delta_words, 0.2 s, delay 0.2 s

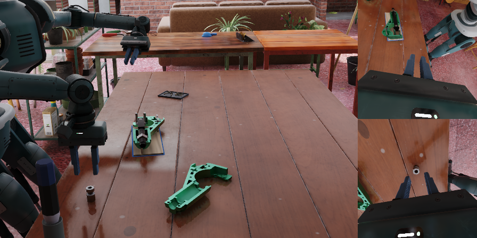R -243 502 1039, 0 100 0, -100 0 3, 36. L -208 402 1809, -23 57 -79, -96 0 28, 15. Base. Camera 591, -1 34 94, 100 2 0

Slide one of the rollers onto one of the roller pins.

R right 5 down 29 away 1 tipaway 0 B500500500
